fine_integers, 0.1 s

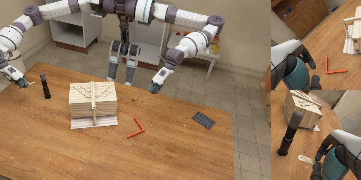R 737 -454 151, -1 7 -100, 21 98 7, 1, tips 24 42 133, 27 72 136, 9 56 78. L 563 431 273, -1 0 -100, -94 34 0, 8, tips 24 -38 133, 26 -79 136, 9 -54 93. Base. Camera 1588 532 1150, -74 -17 -65, -29 95 8
73727,-45370,15144,-3222,-31083,-1072,136,2432,4214,13313,2742,7208,13555,900,5572,7830,56325,43139,27263,18050,-25640,-5,839,2386,-3792,13345,2608,-7910,13579,890,-5433,9256,0,0,0

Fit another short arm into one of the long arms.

73799,-41019,18205,-850,-31378,-1015,0,2444,4776,13069,2833,6635,13260,900,5619,7904,56345,43165,27282,18053,-25642,7,810,2392,-3815,13271,2609,-7914,13574,891,-5434,9268,3,-2,2
